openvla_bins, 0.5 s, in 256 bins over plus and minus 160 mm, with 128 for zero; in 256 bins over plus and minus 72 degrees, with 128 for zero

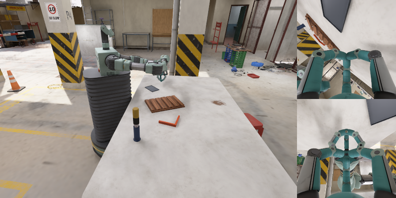R 147 -271 1693, -4 46 89, -89 -42 18, 13, tips 0 -15 132, 12 7 132, -13 7 133. L 147 -200 1729, 6 93 -36, -4 36 93, 0, tips 0 8 132, 7 -4 131, -7 -3 131. Base. Camera 702, 0 -88 -47

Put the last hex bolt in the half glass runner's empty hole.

128 128 129 128 128 128 24 128 128 128 128 128 128 128 128 128 128 128 128 128 128 128 0 128 128 128 128 128 128 128 128 128 128 128 128
